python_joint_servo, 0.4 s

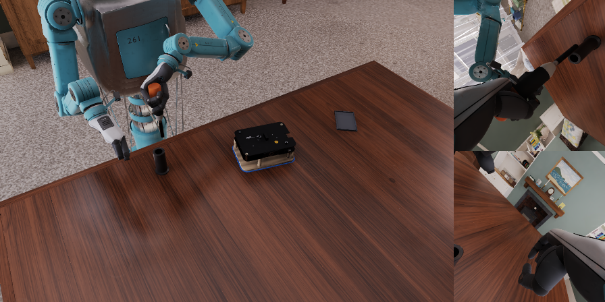R joints 11 13 5 130 13 -82 5, 484 -280 926, 26 0 -97, 97 0 26, 6, tips 17 32 106, 18 62 108, 7 44 74. L joints 62 12 -70 113 24 -52 -55, 477 -139 1039, 90 -33 -27, 40 89 23, 0, tips 37 -65 101, 19 -34 73, 5 -34 72. Torso joints 307. Base. Camera 1242 -470 1698, -56 42 -72, 60 80 0
right.servo_j([0.194, 0.226, 0.089, 2.267, 0.221, -1.430, 0.083])
right.gripper.move(0.006)
right.move_thumb(0.017, 0.032, 0.106)
right.move_index(0.018, 0.062, 0.108)
right.move_middle(0.007, 0.044, 0.074)
left.servo_j([1.078, 0.207, -1.223, 1.974, 0.416, -0.915, -0.962])
left.gripper.move(0.000)
left.move_thumb(0.037, -0.065, 0.101)
left.move_index(0.019, -0.034, 0.073)
left.move_middle(0.005, -0.034, 0.072)
torso.move(0.307)
base.move(0.000, 0.000, 0.000)

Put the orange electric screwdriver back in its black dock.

left.servo_j([1.121, 0.151, -1.220, 1.880, 0.455, -0.894, -0.979])
left.move_thumb(0.034, -0.071, 0.098)
left.move_index(0.022, -0.046, 0.056)
left.move_middle(0.006, -0.043, 0.052)
